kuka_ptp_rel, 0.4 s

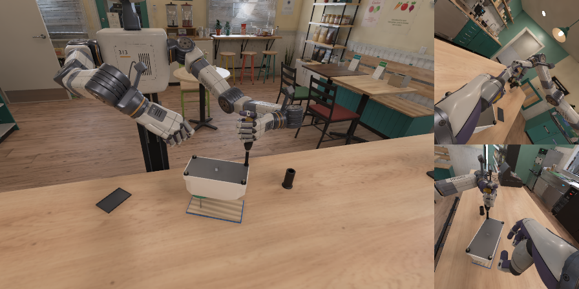R joints 85 -7 -55 30 92 -78 -20, 652 121 362, -36 21 -91, 50 87 0, 17, tips 17 24 107, 17 70 108, 7 43 74, -10 40 66, -22 39 59. L joints 49 31 3 47 108 -106 11, 587 308 367, -50 -87 -4, -87 50 3, 0, tips 68 -94 80, 22 -50 79, 5 -48 79, -12 -47 79, -29 -52 80. Torso joints 755. Base. Camera 1192 96 687, -81 22 -55, 25 97 2

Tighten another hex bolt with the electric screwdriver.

R: PTP_REL {A1 -0.05, A2 0.16, A3 0.05, A4 0.10, A5 0.05, A6 -0.05, A7 -0.06}
L: PTP_REL {A1 0.46, A2 0.08, A3 0.11, A4 0.68, A5 0.06, A6 0.03, A7 1.15}
